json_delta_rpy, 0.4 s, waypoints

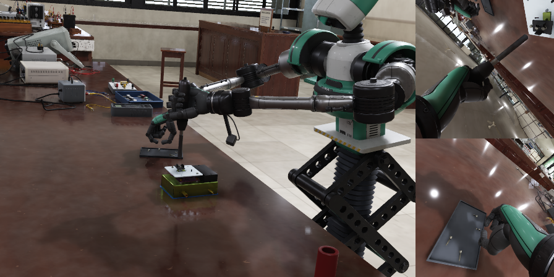R 578 -323 21, 5 3 -100, 90 -43 3, 2, tips 18 35 107, 18 59 108, 6 44 74, -10 41 66, -21 39 60. L 699 65 236, 99 -8 -9, 9 99 14, 0, tips 35 -64 103, 20 -40 66, 5 -38 66, -9 -34 61, -22 -33 58. Base. Camera 1105 1400 540, -37 -89 -26, -93 36 8

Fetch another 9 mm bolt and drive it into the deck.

{"right": {"position": {"x": -0.4, "y": 0.0, "z": 0.2}, "thumb": {"thumb_x": -0.1, "thumb_y": 0.5, "thumb_z": -0.8}, "index": {"index_x": 0.0, "index_y": -0.4, "index_z": -0.2}, "middle": {"middle_x": 0.0, "middle_y": 0.2, "middle_z": -0.4}, "ring": {"ring_x": 0.0, "ring_y": -0.1, "ring_z": 0.0}, "little": {"little_x": 0.2, "little_y": 0.0, "little_z": 0.0}}, "left": {"position": {"x": -0.4, "y": -1.4, "z": 12.3}, "rotation": {"roll": -0.1, "pitch": 0.4, "yaw": 0.0}, "thumb": {"thumb_x": -0.4, "thumb_y": -1.0, "thumb_z": -0.6}, "index": {"index_x": 1.1, "index_y": -6.0, "index_z": -7.1}, "middle": {"middle_x": -0.5, "middle_y": -7.0, "middle_z": -7.0}, "ring": {"ring_x": -0.2, "ring_y": -7.0, "ring_z": -7.0}, "little": {"little_x": -0.1, "little_y": -8.1, "little_z": -10.0}}, "base": {"forward": -0.1, "left": 0.0, "turn_left": 0.0}}
